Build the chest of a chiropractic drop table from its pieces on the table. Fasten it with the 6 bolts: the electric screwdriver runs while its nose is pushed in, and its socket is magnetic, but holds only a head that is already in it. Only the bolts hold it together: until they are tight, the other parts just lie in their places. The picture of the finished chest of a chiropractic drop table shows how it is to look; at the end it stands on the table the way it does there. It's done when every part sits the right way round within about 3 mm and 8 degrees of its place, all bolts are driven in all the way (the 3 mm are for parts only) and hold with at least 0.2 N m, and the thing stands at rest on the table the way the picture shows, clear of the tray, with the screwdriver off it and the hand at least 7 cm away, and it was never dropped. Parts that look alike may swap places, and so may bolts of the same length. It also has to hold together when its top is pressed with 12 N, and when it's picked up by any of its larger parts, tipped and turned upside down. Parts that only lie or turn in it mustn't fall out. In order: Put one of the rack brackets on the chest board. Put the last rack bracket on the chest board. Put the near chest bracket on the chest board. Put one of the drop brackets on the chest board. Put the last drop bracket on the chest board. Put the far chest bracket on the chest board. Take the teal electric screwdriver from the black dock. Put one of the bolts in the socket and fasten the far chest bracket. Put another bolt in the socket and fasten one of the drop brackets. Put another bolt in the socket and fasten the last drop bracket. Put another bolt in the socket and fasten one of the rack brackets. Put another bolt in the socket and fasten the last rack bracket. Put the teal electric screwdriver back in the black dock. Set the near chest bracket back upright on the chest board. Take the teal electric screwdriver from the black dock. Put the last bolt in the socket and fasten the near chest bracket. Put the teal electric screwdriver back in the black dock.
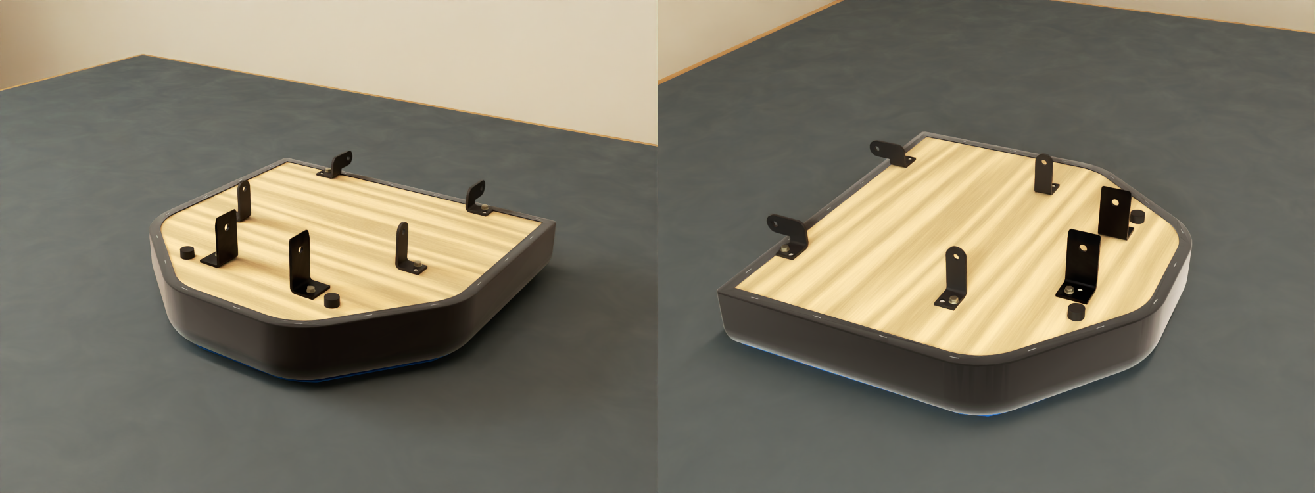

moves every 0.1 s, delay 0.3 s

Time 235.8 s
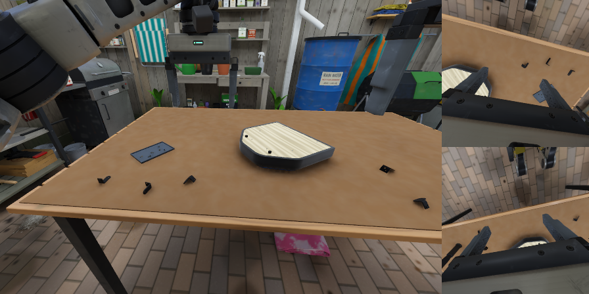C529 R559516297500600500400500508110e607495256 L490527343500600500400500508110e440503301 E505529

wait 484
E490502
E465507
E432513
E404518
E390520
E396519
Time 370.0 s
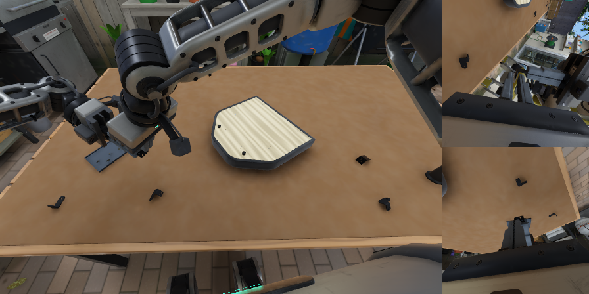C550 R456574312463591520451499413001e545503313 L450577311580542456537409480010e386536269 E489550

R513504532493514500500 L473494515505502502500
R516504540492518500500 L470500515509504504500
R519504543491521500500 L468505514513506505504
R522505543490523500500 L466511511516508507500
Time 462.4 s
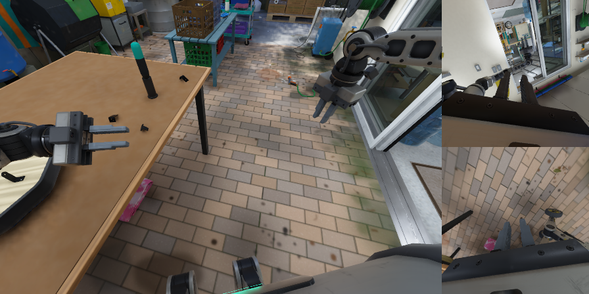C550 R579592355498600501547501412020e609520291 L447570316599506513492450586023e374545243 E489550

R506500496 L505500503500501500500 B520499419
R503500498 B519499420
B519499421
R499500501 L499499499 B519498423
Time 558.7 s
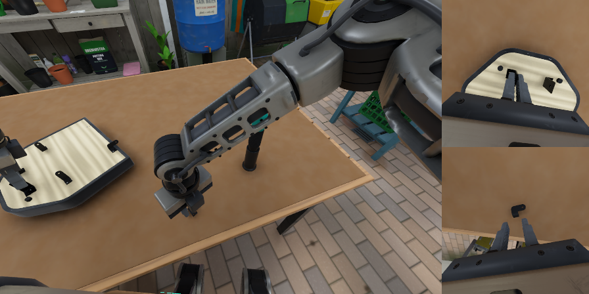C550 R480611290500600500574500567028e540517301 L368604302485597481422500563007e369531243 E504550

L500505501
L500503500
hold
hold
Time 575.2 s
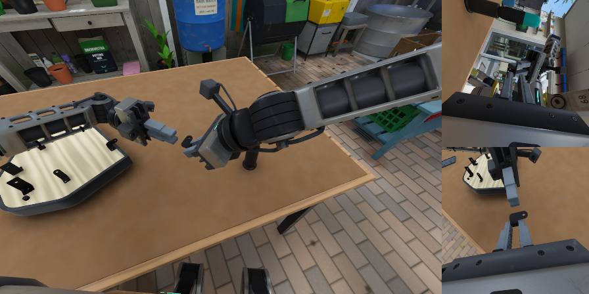C550 R481577312433568530541501591015e586517295 L473573317591506459505400498012e387551280 E504550

L509500495
L505501497
L503500499
L501500500
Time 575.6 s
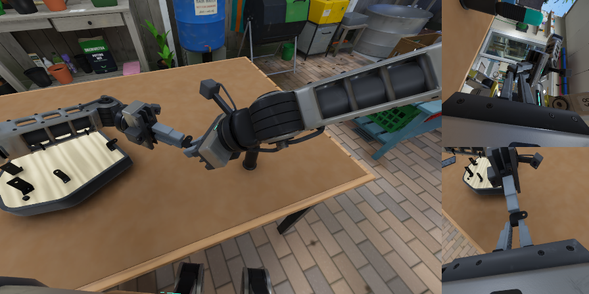C550 R481577312433568530541501591015e586517295 L478573314591506459505400498012e387552280 E504550

hold
L500500500500499500488
hold
L500499500500500500500
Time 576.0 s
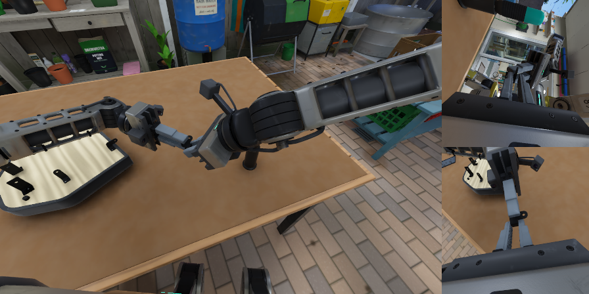C550 R481577312433568530541501591015e586517295 L479573314591506459505400498012e387552280 E504550

hold
hold
hold
hold
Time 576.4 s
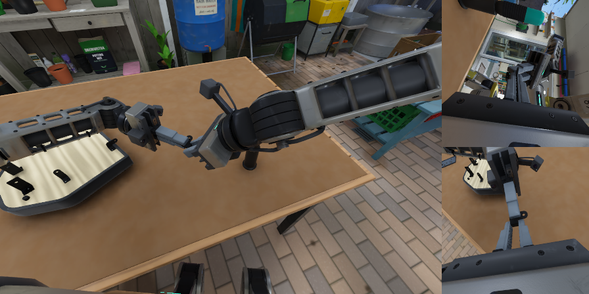C550 R481577312433568530541501591015e586517295 L479573314591506460506400498001e387552280 E504550

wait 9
R500500500500500500514
R500500500500500500508
hold
L500501500
R500499500
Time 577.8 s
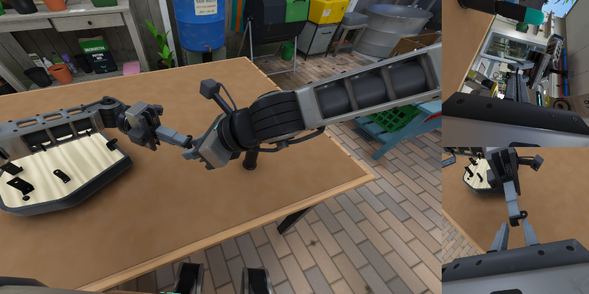C550 R481577312433568530541501591024e586517295 L479573314591506460506400498001e387552280 E504550

R502498500
R504496499
R507493497
R510489496 L497500499501500501500
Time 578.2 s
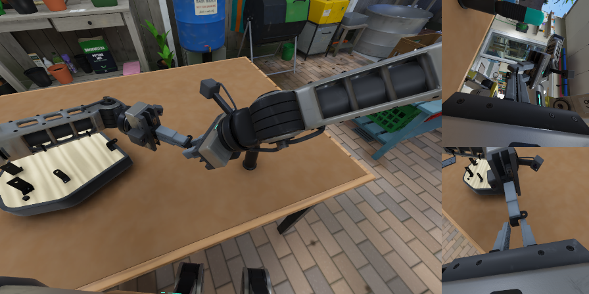C550 R481577312433568530541501591023e586517295 L479573314591506460505400498001e387552280 E504550

R513486495 L493499498502500503500
R515484493 L484498496504500506500
R516483492 L474497494506501509500
R515484492e514483485 L464497494509501513500
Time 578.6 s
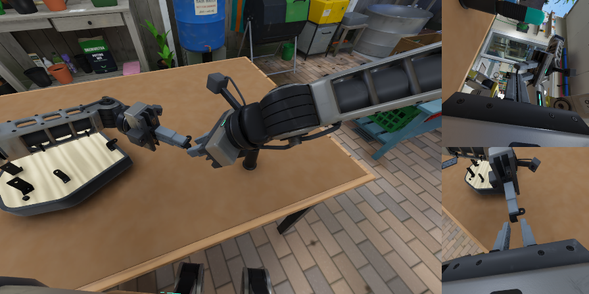C550 R485572310433568530541501591023e591513292 L478573313591508460507400496001e386551279 E504550

R513486494 L457497496511501516500
R511489495 L452499501511501518500
R508493497 L451503506511502519500
R504496499 L450505511512502519500
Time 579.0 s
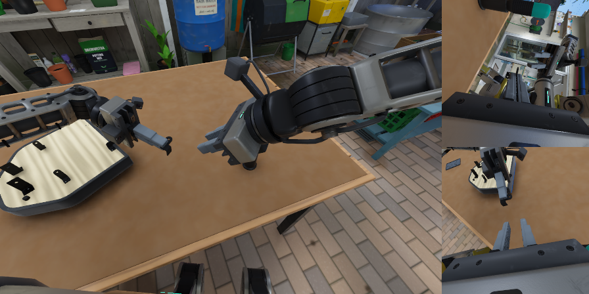C550 R492565307433568530541501591023e597507285 L463572311587530462526405484001e379543272 E504550

L448506515512503519500
L448507518512503519500
L449508521511503519500
L450509524511503519500
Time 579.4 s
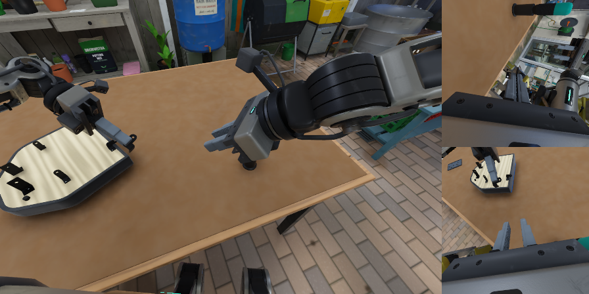C550 R494563306433568530541501591023e600505283 L441574315573560467550420467001e375536266 E504550

L452510526511503518500
L453510529510504518500
L454509531510504518500e507494515
L457510533509503518500
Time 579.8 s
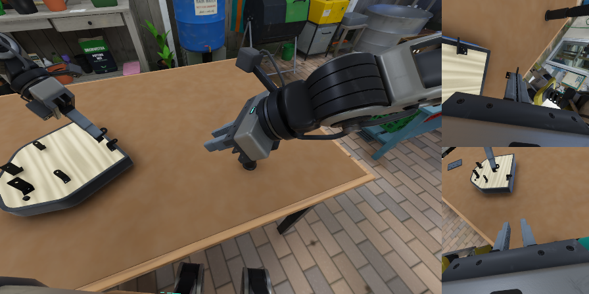C550 R494563306433568530541501591023e600505283 L419577325553582477568443453001e375534267 E504550

L458512535509503517500
L459514538509504517500
L460514541508504516500
L465516539507503515500
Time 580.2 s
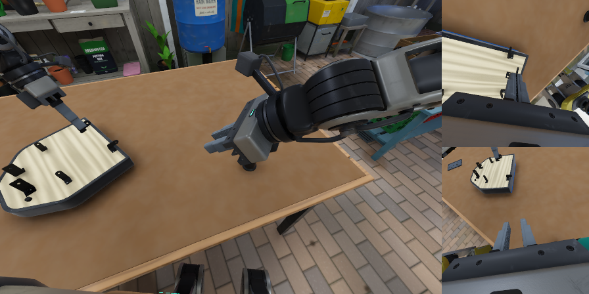C550 R494565306433568530541501591023e600506284 L399583339529595487577469444001e379534274 E504550

L471518536506502513500
L478520529505502510500
L485521521504502507500
L491520512503501505500
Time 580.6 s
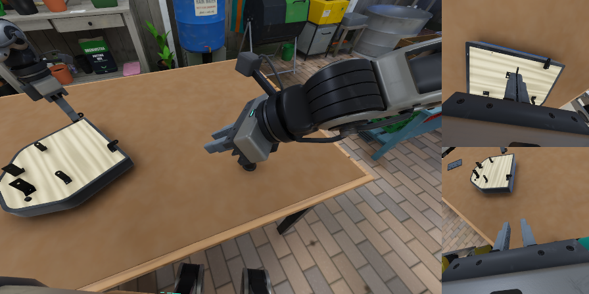C550 R494565306433568530541501591023e600506283 L384589355508600496579492439001e387535286 E504550

L497516506501501502500
L500510502
L500506501
L500503500
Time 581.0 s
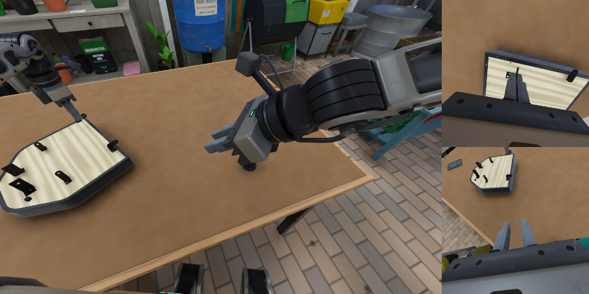C550 R494565306433568530541501591023e600506283 L379597361501600499578499437001e393538291 E504550

hold
hold
hold
hold
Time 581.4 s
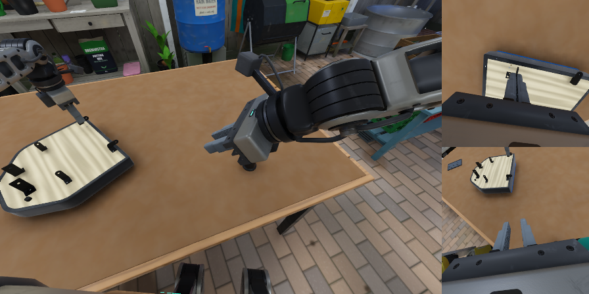C550 R494565306433568530541501591023e600506283 L379599361501600499578499437001e393538291 E504550

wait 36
L501502501
L502504503500501500500
L503506504
L504508504500501500500
L503508503
L501507502
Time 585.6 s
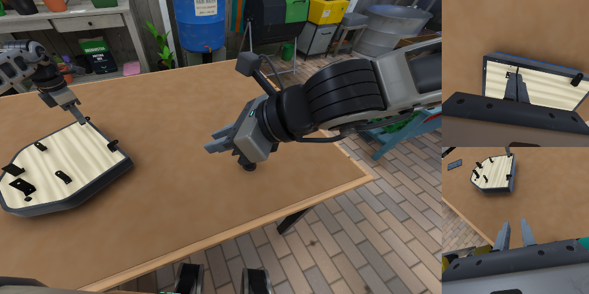C550 R494565306433568530541501591023e600506283 L380600362501600499577499436001e394539292 E504550

L500506500
L500505500
L500503500
L500502500
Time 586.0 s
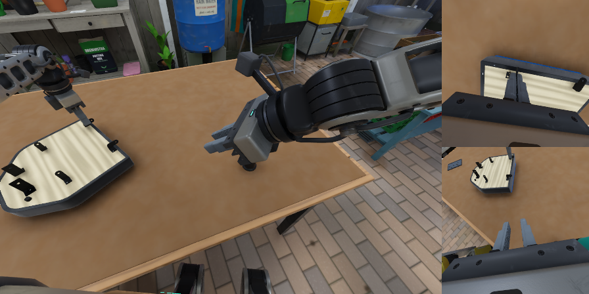C550 R494565306433568530541501591023e600506283 L381604363501600499577499436001e396540294 E504550

L500502500
L500502500
hold
hold
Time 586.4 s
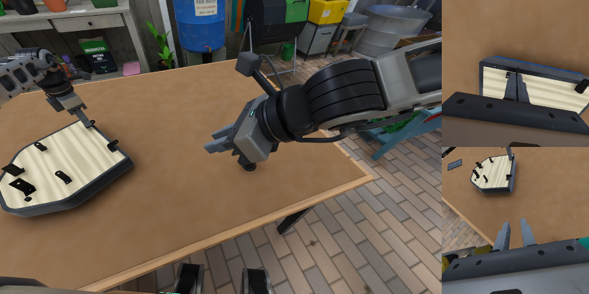C550 R494565306433568530541501591023e600506284 L381605363501600499577499436001e396541294 E504550

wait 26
L500501500500500499514
L500501500500500499507
hold
hold
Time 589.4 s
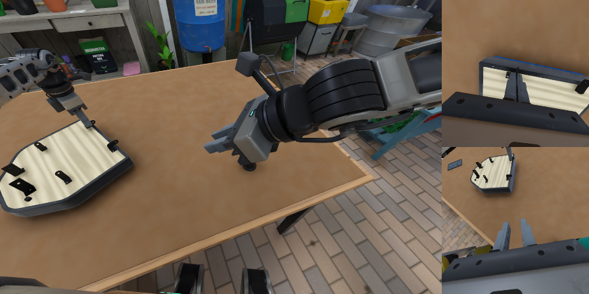C550 R494565306433568530541501591023e600506284 L381605363501600500577499436001e396541294 E504550

hold
L500501500
L499503499500500500505
L499505498
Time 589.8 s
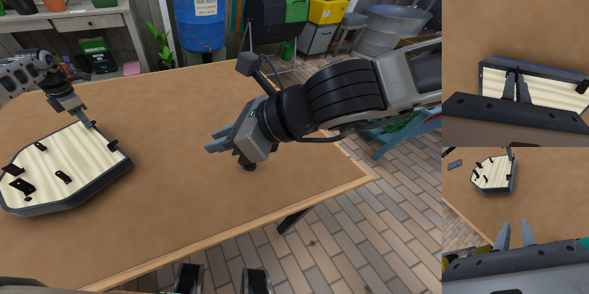C550 R494565306433568530541501591023e600506283 L381605363501600500577499436006e397541294 E504550

L499505498500500500509
L499504499
L499503500
L500502501
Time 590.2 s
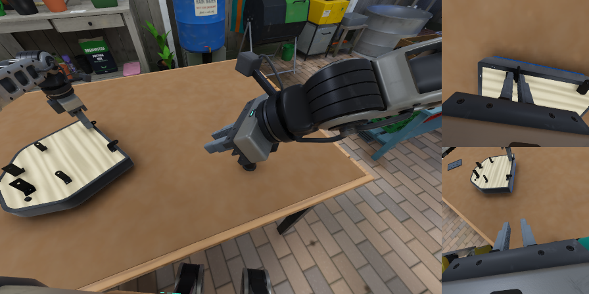C550 R494565306433568530541501591023e600506283 L380607363501600500577499436020e396542293 E504550

hold
hold
hold
hold
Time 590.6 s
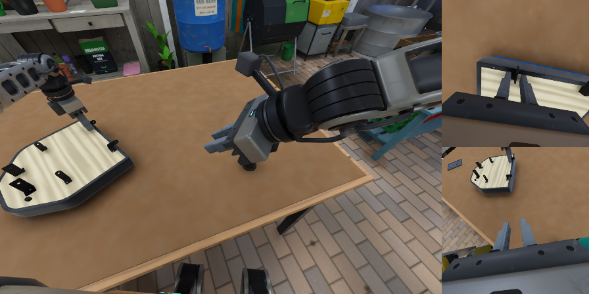C550 R494565306433568530541501591023e600506284 L380608363501600499577499436020e397542294 E504550

hold
hold
hold
hold
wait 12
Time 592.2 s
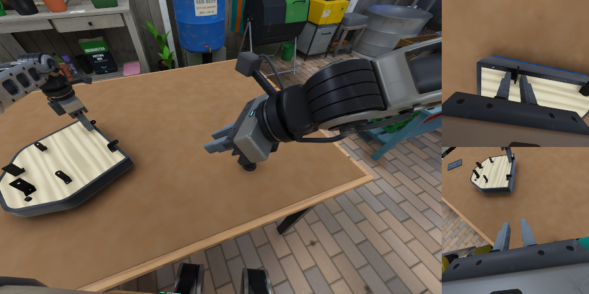C550 R494565306433568530541501591023e600506284 L380608363501600499577499436020e397542294 E504550

hold
hold
hold
hold
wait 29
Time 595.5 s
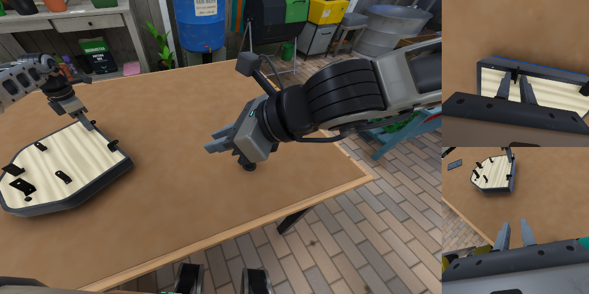C550 R494565306433568530541501591023e600506284 L380608363501600499577499436020e397542294 E504550

hold
hold
hold
hold
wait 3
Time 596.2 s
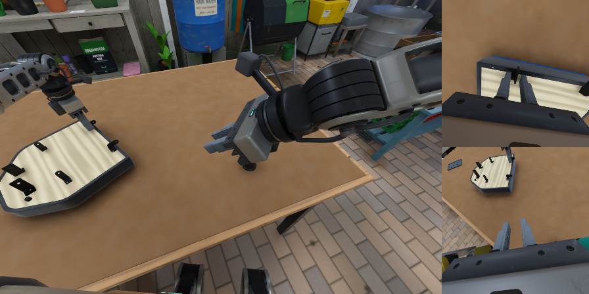C550 R494565306433568530541501591023e600506284 L380608363501600499577499436020e397542294 E504550

hold
hold
hold
hold
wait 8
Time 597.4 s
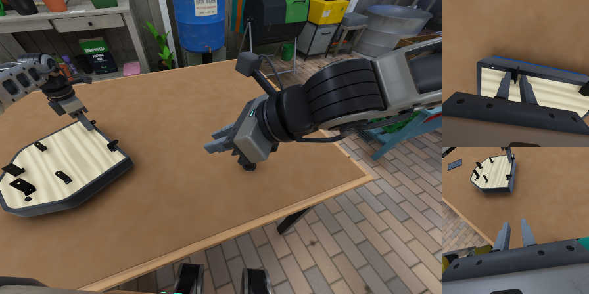C550 R494565306433568530541501591023e600506284 L380608363501600500577499436020e397542294 E504550

hold
hold
hold
hold
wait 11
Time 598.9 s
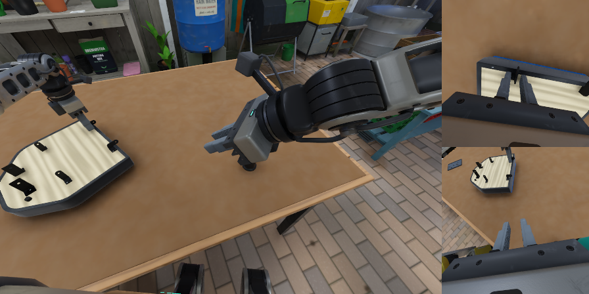C550 R494565306433568530541501591023e600506284 L380608363501600500577499436020e397542294 E504550

hold
hold
hold
hold
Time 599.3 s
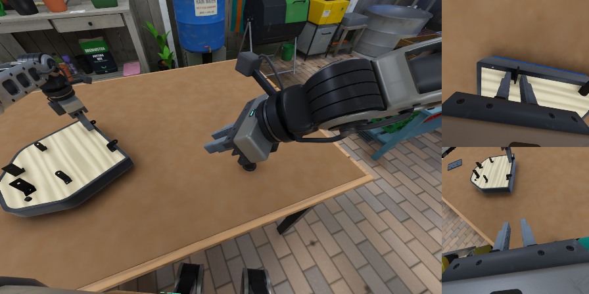C550 R494565306433568530541501591023e600506284 L380608363501600500577499436020e397542294 E504550

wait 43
R501500501500500499504
R504499504500499496500
R508496508500497493513 L500500500
R512493512501494489500 L500498500
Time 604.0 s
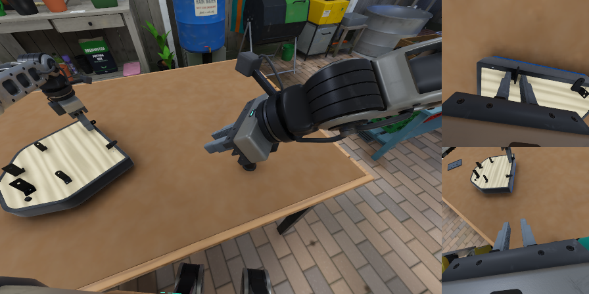C550 R494565306433568530541501591023e599506283 L380608363501600500577499436020e397542294 E504550

R517491516501492484516 L500496500
R522489520500489480500 L499492500
R526488523498486477504 L499489500
R530489525497484474500 L500485500
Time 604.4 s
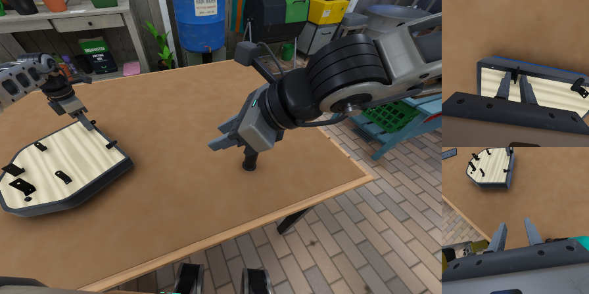C550 R497563309439574527537496593038e598500281 L380607363501600499577499436020e397542294 E504550

R532491526496482473500 L500481500
R532494526494481474500 L499479500
R530499524494483476500 L499479500
R524505519495487481500 L501481500
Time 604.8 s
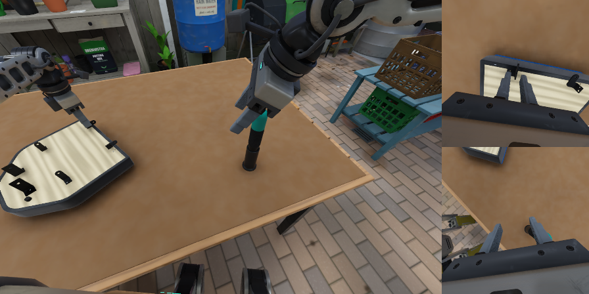C550 R510557321467593514511489599058e592495283 L380601363501600500576499436020e395539293 E504550

R518509513496491487500 L501484499
R510511508498495493500 L500489499
R504510504500498497500 L500493500
R501506502
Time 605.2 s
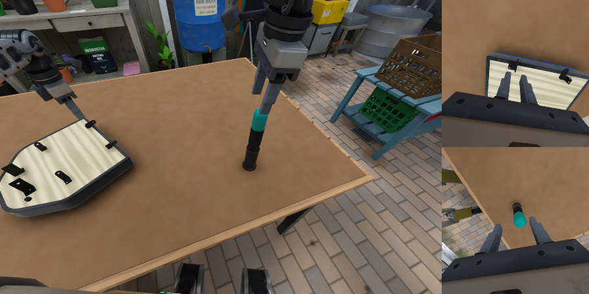C550 R522557330495600501486498599058e583495289 L380593363501600500577499436020e394535292 E504550

hold
hold
hold
hold
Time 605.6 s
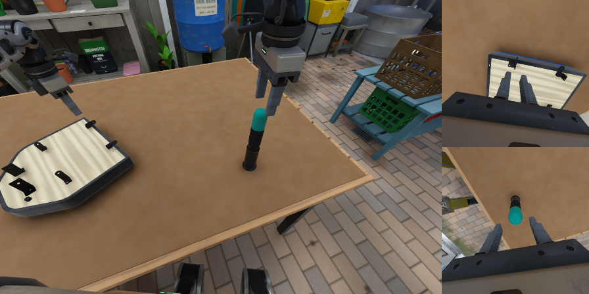C550 R524561331500600500483500599058e582496290 L380590363501600500577499436020e393535292 E504550

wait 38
R500503500
R499507500
R499513500
R498518501
R499522501e498506504
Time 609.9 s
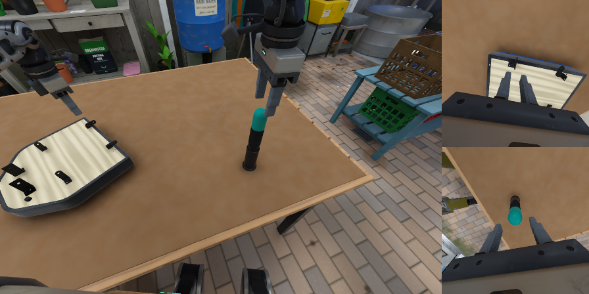C550 R524562331500600500483500599058e582497290 L380590363501600500577499436020e393535292 E504550

R499523500
R500523499
R500521500500500501500
R500517500
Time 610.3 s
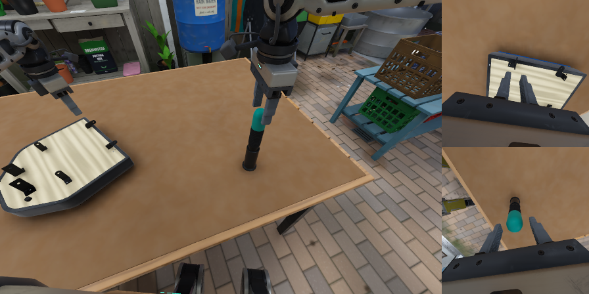C550 R523570332500600500483500599058e581500292 L380590363501600500577499436020e393535292 E504550

R500512500
R500506500
hold
R500500500500500500460
